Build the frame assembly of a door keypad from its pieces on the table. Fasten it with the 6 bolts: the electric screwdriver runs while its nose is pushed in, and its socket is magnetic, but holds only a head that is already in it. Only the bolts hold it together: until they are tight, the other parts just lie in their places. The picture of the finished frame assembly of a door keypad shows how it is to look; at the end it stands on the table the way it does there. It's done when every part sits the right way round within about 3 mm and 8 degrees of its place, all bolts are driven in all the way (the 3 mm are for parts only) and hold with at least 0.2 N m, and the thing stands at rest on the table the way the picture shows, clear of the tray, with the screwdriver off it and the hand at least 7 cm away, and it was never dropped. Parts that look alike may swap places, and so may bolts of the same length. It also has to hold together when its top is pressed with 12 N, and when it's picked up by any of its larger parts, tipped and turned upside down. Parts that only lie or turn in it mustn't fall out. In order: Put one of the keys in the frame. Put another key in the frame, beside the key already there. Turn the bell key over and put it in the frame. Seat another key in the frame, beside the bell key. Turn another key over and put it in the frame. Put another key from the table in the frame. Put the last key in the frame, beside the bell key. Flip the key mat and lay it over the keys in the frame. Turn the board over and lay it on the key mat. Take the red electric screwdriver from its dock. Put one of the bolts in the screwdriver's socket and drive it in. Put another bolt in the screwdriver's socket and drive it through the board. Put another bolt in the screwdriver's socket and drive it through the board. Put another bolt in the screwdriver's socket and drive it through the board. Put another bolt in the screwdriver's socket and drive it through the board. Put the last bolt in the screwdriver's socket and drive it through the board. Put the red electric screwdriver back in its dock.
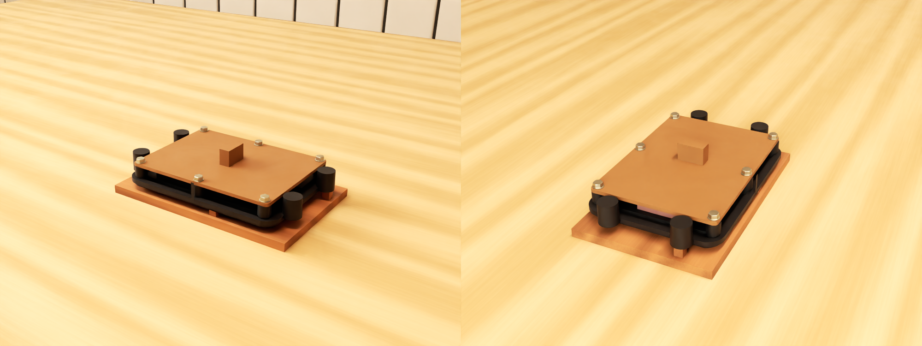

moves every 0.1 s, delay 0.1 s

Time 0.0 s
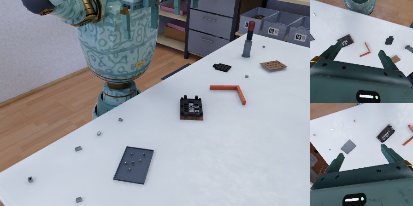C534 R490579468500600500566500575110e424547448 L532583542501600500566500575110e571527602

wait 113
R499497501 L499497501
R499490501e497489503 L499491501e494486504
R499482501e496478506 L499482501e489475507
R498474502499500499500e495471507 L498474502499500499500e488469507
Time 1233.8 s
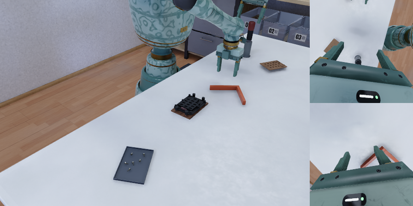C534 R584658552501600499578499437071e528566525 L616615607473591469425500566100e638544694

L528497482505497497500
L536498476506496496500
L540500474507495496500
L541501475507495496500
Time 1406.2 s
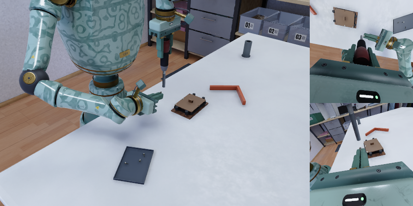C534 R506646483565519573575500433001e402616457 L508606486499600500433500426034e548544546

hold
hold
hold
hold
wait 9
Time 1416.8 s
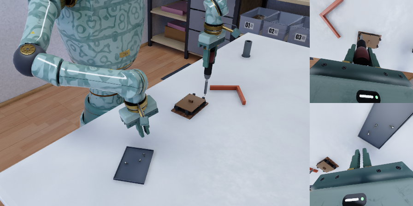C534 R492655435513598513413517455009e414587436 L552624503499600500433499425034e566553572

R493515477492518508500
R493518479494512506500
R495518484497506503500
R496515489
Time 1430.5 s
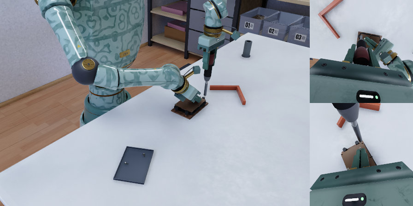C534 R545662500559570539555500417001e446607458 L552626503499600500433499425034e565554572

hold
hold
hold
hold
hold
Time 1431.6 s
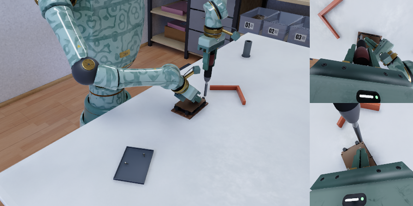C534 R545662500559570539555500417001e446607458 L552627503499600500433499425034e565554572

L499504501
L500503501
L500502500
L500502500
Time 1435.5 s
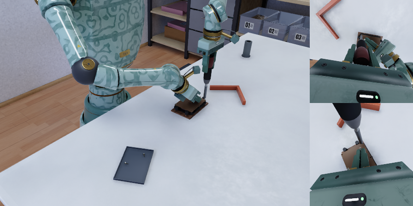C534 R545662500559570539555500417001e446607458 L552629503499600500433499425034e565557572

hold
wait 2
L499499500
hold
L499500501
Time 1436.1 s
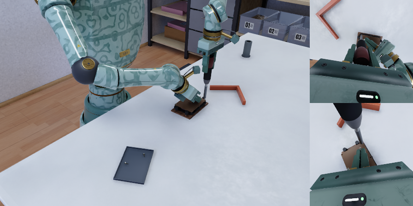C534 R545662500559570539555500417001e446607459 L552629503499600500433499425034e565557572

L500499502
hold
L501500501
L501500500
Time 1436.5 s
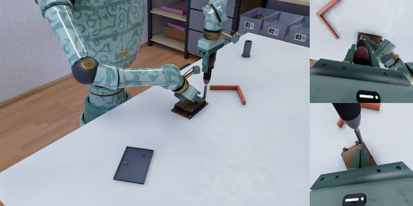C534 R545662500559570539555500417001e446607459 L552629503499600500433499425034e566557572

L501500499
hold
L500499499
L499499500
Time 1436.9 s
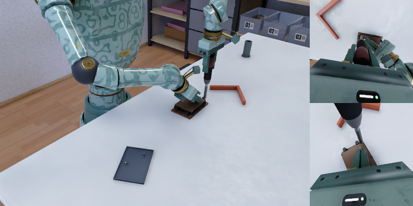C534 R545662500559570539555500417001e446607459 L552629503499600500433499425034e565557572

hold
hold
L499499500500500500500
hold
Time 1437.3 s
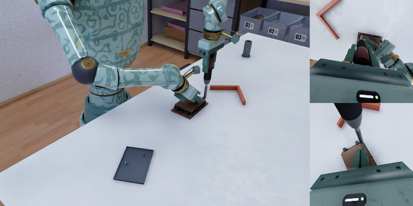C534 R545662500559570539555500417001e446607459 L552629503499600500433500425034e565557572

hold
L500499501
hold
hold
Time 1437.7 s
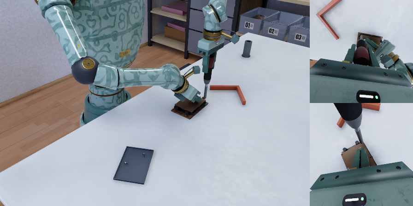C534 R545662500559570539555500417001e446607459 L552629503499600500433500425034e565557572

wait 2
L500500500
hold
L500500501
hold
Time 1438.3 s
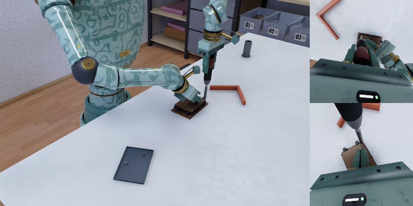C534 R545662500559570539555500417001e446607459 L552630503499600500433500425034e565557572

L499500501
hold
L498500500
hold
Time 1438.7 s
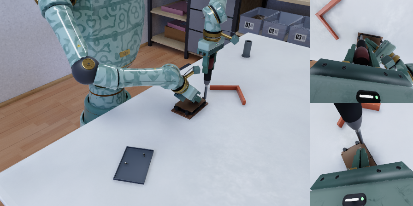C534 R545662500559570539555500417001e446607459 L552630503499600500433499425034e565558572

L499500500
hold
L500500500
hold
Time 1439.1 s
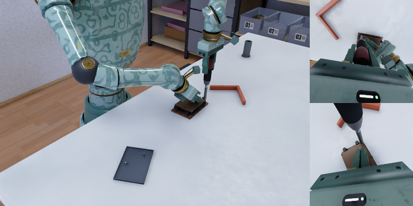C534 R545662500559570539555500417001e446607459 L552630503500600500433500425034e565558572

hold
hold
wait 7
Le501506502
hold
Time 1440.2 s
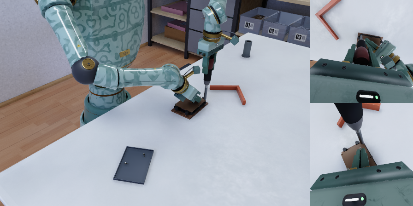C534 R545662500559570539555500417001e446607459 L552630503500600500433500425034e565558572

L499501501
L499503501
L499504501
L500504500
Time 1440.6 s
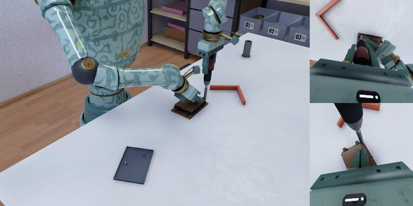C534 R545662500559570539555500417001e446607458 L552631503500600500433500425034e566559572

L500504500
L499504501
L499504501
hold
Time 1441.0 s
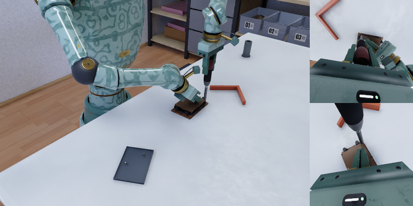C534 R545662500559570539555500417001e446607458 L552631503500600500433500425034e565560572

hold
hold
hold
L499504500
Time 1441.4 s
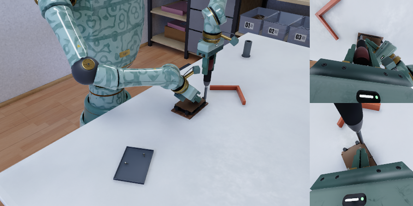C534 R545662500559570539555500417001e446607458 L552631503500600500434500425034e565560572

hold
hold
hold
L500504501
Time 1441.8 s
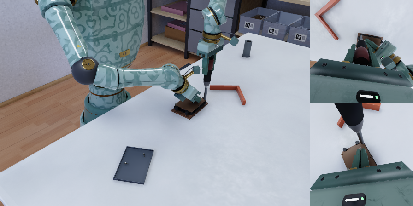C534 R545662500559570539555500417001e446607458 L552632503500600500433500425034e565560572

hold
hold
hold
hold
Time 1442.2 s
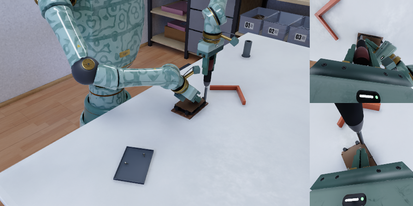C534 R545662500559570539555500417001e446607458 L552632503500600500433500425034e566560572

L499504501
hold
hold
hold
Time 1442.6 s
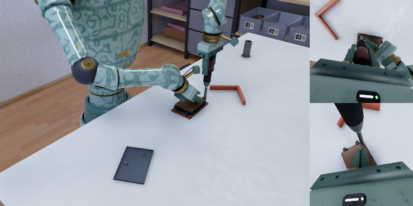C534 R545662500559570539555500417001e446607458 L552632503500600500433500425034e566560572

hold
L500504500
hold
hold
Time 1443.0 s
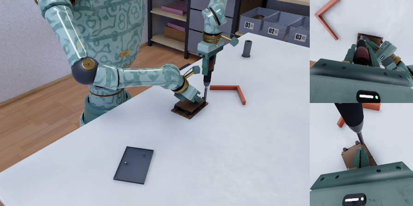C534 R545662500559570539555500417001e446607458 L552632503500600500433500425034e565560572

L499503501
hold
hold
L500504500
